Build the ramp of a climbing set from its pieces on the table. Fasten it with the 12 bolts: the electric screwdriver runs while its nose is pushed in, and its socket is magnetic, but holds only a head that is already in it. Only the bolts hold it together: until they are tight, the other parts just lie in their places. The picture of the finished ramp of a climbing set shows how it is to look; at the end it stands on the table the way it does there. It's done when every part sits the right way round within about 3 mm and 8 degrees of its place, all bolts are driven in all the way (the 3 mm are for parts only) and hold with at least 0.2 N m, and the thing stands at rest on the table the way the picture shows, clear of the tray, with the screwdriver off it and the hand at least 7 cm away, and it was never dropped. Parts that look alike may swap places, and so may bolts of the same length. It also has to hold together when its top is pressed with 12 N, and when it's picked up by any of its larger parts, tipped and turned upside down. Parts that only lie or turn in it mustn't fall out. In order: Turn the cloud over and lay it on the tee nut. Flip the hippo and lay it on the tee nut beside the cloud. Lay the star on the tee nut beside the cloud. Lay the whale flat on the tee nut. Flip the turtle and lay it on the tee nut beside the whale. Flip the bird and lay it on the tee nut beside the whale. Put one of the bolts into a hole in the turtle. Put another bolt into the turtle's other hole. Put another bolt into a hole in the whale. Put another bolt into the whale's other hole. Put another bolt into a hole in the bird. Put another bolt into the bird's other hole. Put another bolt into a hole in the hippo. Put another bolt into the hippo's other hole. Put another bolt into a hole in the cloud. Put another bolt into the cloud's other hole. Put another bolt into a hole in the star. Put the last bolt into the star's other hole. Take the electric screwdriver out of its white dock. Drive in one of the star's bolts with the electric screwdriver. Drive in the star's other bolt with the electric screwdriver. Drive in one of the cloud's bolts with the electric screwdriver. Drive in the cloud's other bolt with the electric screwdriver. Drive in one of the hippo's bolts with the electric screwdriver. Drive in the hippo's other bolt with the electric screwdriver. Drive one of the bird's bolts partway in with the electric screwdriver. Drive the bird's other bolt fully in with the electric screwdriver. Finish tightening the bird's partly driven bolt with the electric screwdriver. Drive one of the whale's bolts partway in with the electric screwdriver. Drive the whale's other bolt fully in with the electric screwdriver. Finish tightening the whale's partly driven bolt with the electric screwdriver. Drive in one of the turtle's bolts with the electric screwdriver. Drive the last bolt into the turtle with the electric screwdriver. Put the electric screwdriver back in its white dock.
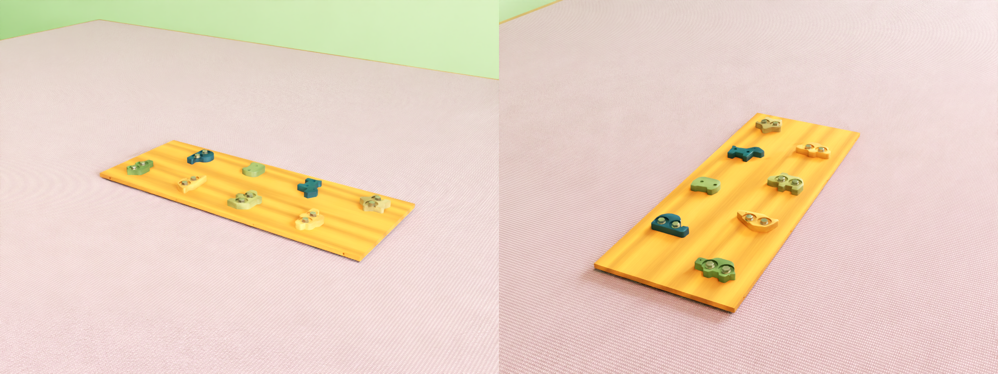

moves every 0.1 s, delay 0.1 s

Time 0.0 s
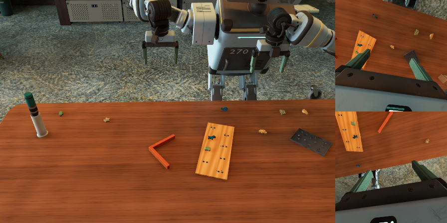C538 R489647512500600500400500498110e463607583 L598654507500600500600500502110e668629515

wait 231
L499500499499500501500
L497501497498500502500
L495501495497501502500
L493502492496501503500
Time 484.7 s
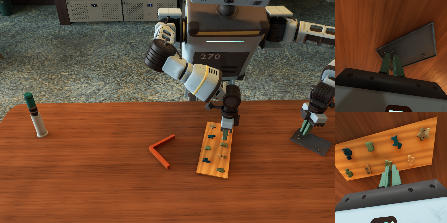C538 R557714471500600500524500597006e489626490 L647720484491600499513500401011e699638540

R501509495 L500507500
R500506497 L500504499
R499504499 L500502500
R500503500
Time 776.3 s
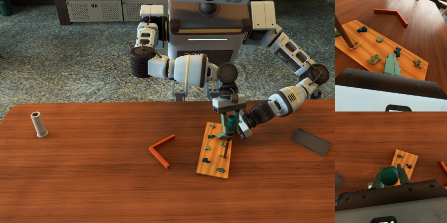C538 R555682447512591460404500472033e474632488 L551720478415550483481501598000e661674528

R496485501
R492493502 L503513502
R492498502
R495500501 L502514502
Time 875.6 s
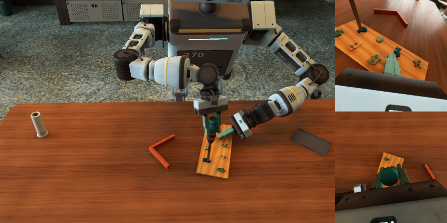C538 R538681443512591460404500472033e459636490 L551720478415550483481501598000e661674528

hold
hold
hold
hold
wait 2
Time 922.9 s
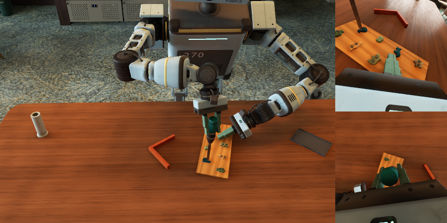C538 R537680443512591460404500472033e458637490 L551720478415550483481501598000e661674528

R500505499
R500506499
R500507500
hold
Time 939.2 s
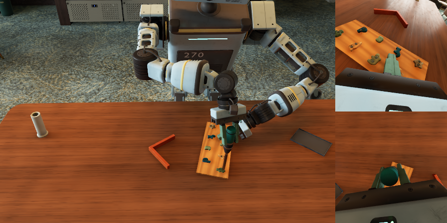C538 R551681430512591460404500472033e477634488 L551720478415550483481501598000e661674528

R499506499
R500505499
hold
hold
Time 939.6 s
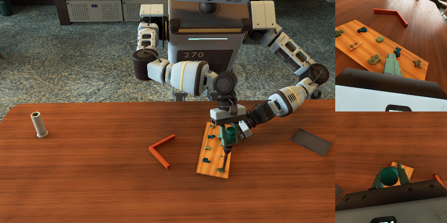C538 R551682430512591460404500472033e476635488 L551720478415550483481501598000e661674528

R500505499
hold
hold
R500505498
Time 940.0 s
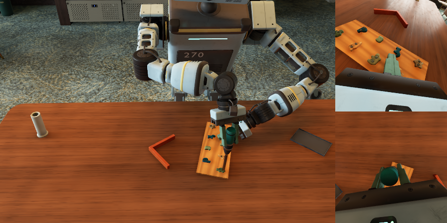C538 R551682430512591460404500472033e476635488 L551720478415550483481501598000e661674528

hold
hold
hold
R500506499
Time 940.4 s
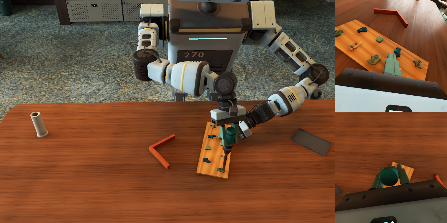C538 R551682430512591460404500472033e477635488 L551720478415550483481501598000e661674528

hold
hold
R499505498
hold
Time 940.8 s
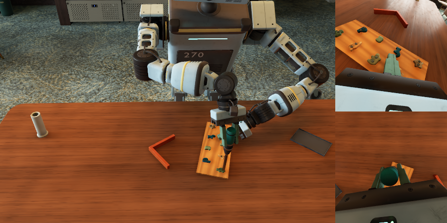C538 R551682430512591460404500472033e477635488 L551720478415550483481501598000e661674528

hold
hold
hold
R500506499
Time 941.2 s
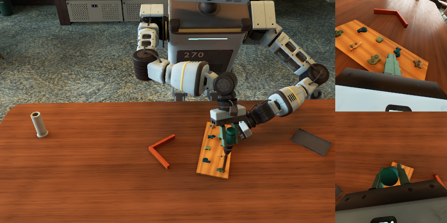C538 R551682430512591460404500472033e477635488 L551720478415550483481501598000e661674528

hold
hold
hold
hold
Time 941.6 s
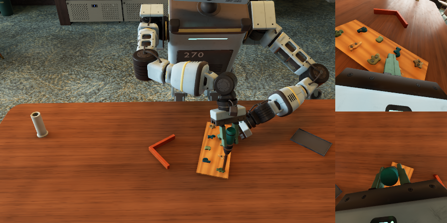C538 R551682430512591460404500472033e476635488 L551720478415550483481501598000e661674528

Re500496500
hold
hold
hold
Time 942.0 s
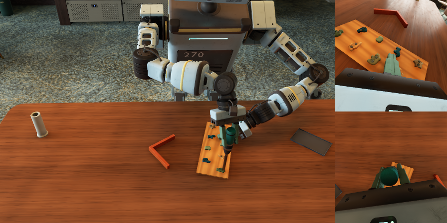C538 R551682430512591459404500472033e476634488 L551720478415550483481501598000e661674528

hold
hold
hold
hold
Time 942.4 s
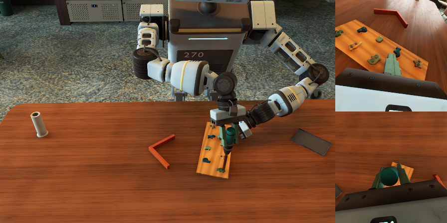C538 R551682430512591460404500472033e476634488 L551720478415550483481501598000e661674528

hold
hold
hold
hold
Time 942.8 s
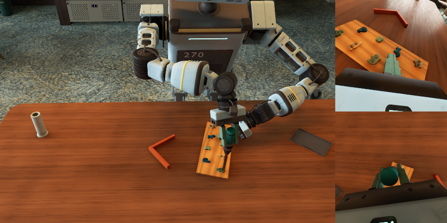C538 R551682430512591459404500472033e476634488 L551720478415550483481501598000e661674528

hold
hold
hold
R500504499
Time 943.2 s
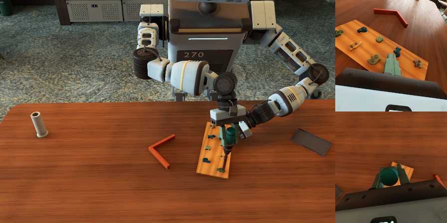C538 R551682430512591460404500472033e476634488 L551720478415550483481501598000e661674528

R500502499
R500500499
R500498499
R500497499
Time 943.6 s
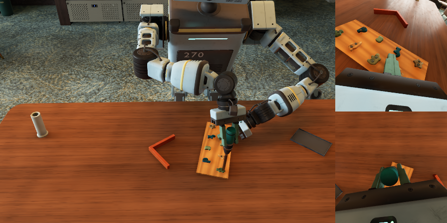C538 R551682430512591459404500472033e476633488 L551720478415550483481501598000e661674528

hold
hold
hold
R500502499
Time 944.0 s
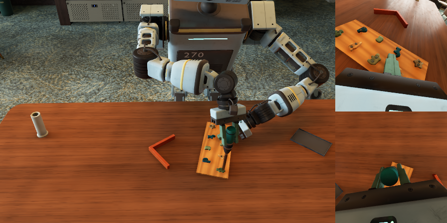C538 R551681430512591460404500472033e477633488 L551720478415550483481501598000e661674528

R500503499
R500503499
hold
hold
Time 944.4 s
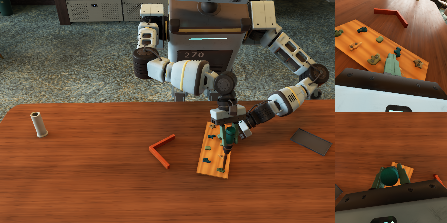C538 R551682430512591460404500472033e476633488 L551720478415550483481501598000e661674528

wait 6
R500502499
R500504499
R500505499
hold
R500505499
hold
R500505499
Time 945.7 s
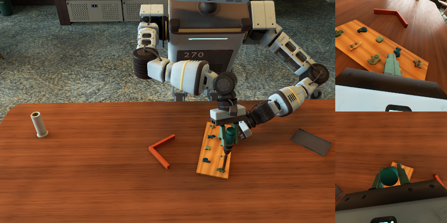C538 R551682430512591460404500472033e476633488 L551720478415550483481501598000e661674528

R500506499
hold
hold
hold
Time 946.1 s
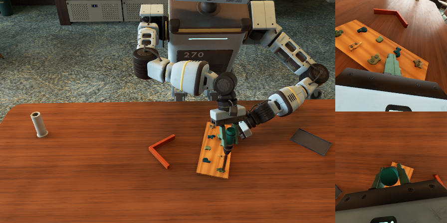C538 R551682430512591460404500472033e476634488 L551720478415550483481501598000e661674528

R500505499
hold
R500506499
hold
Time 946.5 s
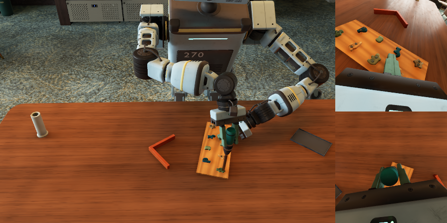C538 R551682430512591459404500472033e476634488 L551720478415550483481501598000e661674528

hold
hold
hold
hold
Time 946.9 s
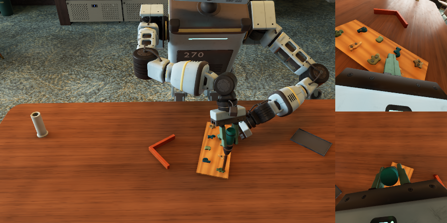C538 R551683430512591459404500472033e476634488 L551720478415550483481501598000e661674528

hold
hold
R500506499
hold
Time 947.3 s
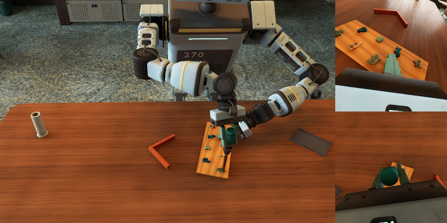C538 R551683430512591459404500472033e476634488 L551720478415550483481501598000e661674528

hold
hold
hold
hold
